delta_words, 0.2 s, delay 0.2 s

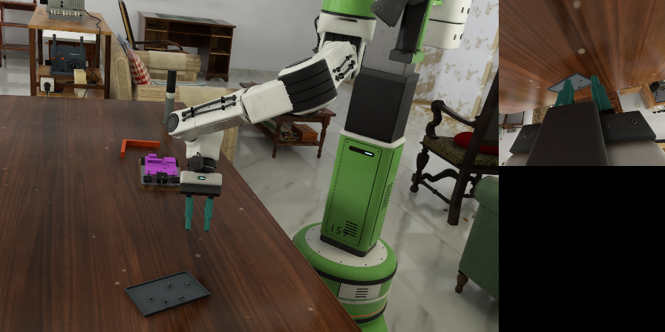R -48 550 1002, 6 83 -55, 99 -1 10, 32. Base. Camera 629, 5 36 93, 99 -13 0

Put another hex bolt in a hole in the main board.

R left 27 down 16 near 95 tipnear 19 ccw 16 tipright 5 B500500500
